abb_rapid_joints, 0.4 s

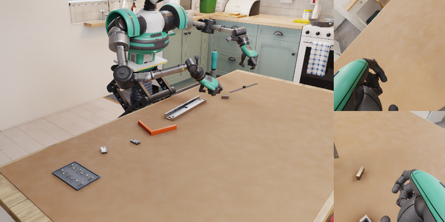R joints 44 31 -49 103 57 -62 25, 478 18 68, -25 34 -91, 84 54 -3, 29, tips 16 17 107, 16 77 107, 6 43 74, -10 40 66, -21 39 60. L joints 39 76 -32 110 69 -57 16, 518 334 143, 0 0 -100, -97 25 0, 29, tips 16 -17 107, 16 -77 108, 7 -44 74, -10 -40 66, -21 -39 60. Torso joints 230. Base. Camera 1334 -1307 658, -60 69 -41, 75 66 1
T_ROB_R: MoveAbsJ [44.3,30.6,-48.9,102.6,57.4,-62.2,25.0], vmax, fine, tool0;
T_ROB_R: g_MoveTo 28.7;
T_ROB_R: Set_thumb [16.2,16.7,106.7];
T_ROB_R: Set_index [16.0,77.3,107.5];
T_ROB_R: Set_middle [6.1,43.4,74.4];
T_ROB_R: Set_ring [-9.8,40.0,65.9];
T_ROB_R: Set_little [-20.9,39.4,59.8];
T_ROB_L: MoveAbsJ [38.6,75.7,-32.3,110.4,68.9,-57.4,15.7], vmax, fine, tool0;
T_ROB_L: g_MoveTo 28.6;
T_ROB_L: Set_thumb [16.3,-17.0,106.9];
T_ROB_L: Set_index [16.5,-77.4,107.9];
T_ROB_L: Set_middle [6.5,-43.7,74.0];
T_ROB_L: Set_ring [-9.6,-39.9,65.8];
T_ROB_L: Set_little [-21.1,-39.3,59.7];
Set_torso [230.0];
Set_base [0.0,0.0,0.0];

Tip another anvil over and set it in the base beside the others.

T_ROB_R: MoveAbsJ [47.4,16.3,-52.7,88.8,57.5,-58.3,21.1], vmax, fine, tool0;
T_ROB_R: g_MoveTo 28.9;
T_ROB_R: Set_thumb [16.3,16.5,106.7];
T_ROB_R: Set_index [16.0,77.5,107.5];
T_ROB_R: Set_middle [6.1,43.4,74.5];
T_ROB_R: Set_ring [-9.9,40.1,65.5];
T_ROB_R: Set_little [-20.7,39.4,60.0];
T_ROB_L: MoveAbsJ [38.6,75.8,-32.2,110.5,68.9,-57.3,15.8], vmax, fine, tool0;
T_ROB_L: g_MoveTo 28.7;
T_ROB_L: Set_thumb [16.2,-17.4,106.9];
T_ROB_L: Set_index [16.5,-76.7,107.9];
T_ROB_L: Set_middle [6.5,-43.7,74.1];
T_ROB_L: Set_ring [-9.6,-39.9,65.9];
T_ROB_L: Set_little [-20.9,-39.6,59.5];
Set_base [-0.1,0.2,0.0];
